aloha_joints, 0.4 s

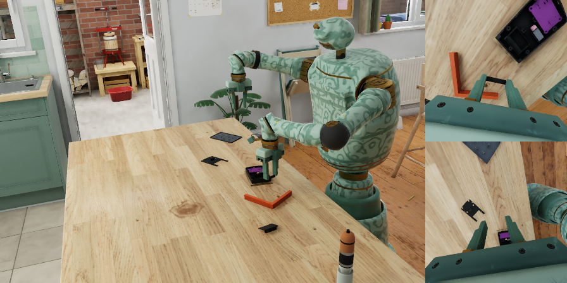R joints 111 59 -86 116 143 -123 16, 446 -269 1011, 0 -1 -100, -100 9 0, 40. L joints 88 31 -91 106 109 -103 -139, 465 110 832, 0 0 -100, -92 -40 0, 42. Torso joints 258. Base. Camera 1084 1467 1566, -26 -89 -37, -95 30 -6
[1.537, 0.548, -1.596, 1.848, 1.903, -1.793, -2.433, 0.38, 1.941, 1.028, -1.503, 2.032, 2.493, -2.146, 0.287, 0.36, 0.258, 0.000, 0.000, 0.000]

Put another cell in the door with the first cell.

[1.502, 0.320, -1.555, 1.675, 1.901, -1.837, -2.844, 0.29, 1.937, 1.028, -1.503, 2.031, 2.489, -2.143, 0.285, 0.36, 0.259, 0.000, 0.000, 0.000]
